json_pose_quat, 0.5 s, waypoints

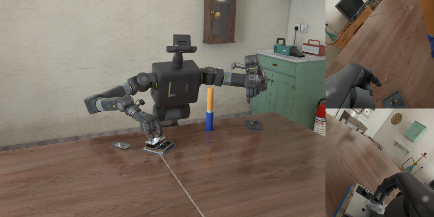R 566 -282 59, 31 24 -92, 72 57 40, 26, tips 15 25 124, 24 67 125, 7 66 125, -10 40 66, -21 39 60. L 485 274 154, 0 0 -100, -88 47 0, 30, tips 15 -16 124, 15 -77 126, 6 -44 74, -10 -40 66, -22 -40 60. Base. Camera 1877 -649 671, -90 28 -33, 30 95 -2
{"right": {"position": [0.566, -0.282, 0.059], "rotation": [0.089, 0.426, 0.882, 0.182], "gripper": 0.026, "thumb": [0.015, 0.025, 0.124], "index": [0.024, 0.067, 0.125], "middle": [0.007, 0.066, 0.125], "ring": [-0.010, 0.040, 0.066], "little": [-0.021, 0.039, 0.060]}, "left": {"position": [0.485, 0.274, 0.154], "rotation": [0.002, -0.513, 0.858, 0.000], "gripper": 0.030, "thumb": [0.015, -0.016, 0.124], "index": [0.015, -0.077, 0.126], "middle": [0.006, -0.044, 0.074], "ring": [-0.010, -0.040, 0.066], "little": [-0.022, -0.040, 0.060]}, "base": [0.000, 0.000, 0.000]}

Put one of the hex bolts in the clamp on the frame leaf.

{"right": {"position": [0.565, -0.282, 0.068], "rotation": [0.086, 0.427, 0.883, 0.177], "thumb": [0.015, 0.026, 0.124], "ring": [-0.010, 0.040, 0.065]}, "left": {"index": [0.016, -0.078, 0.126], "ring": [-0.010, -0.040, 0.065]}}
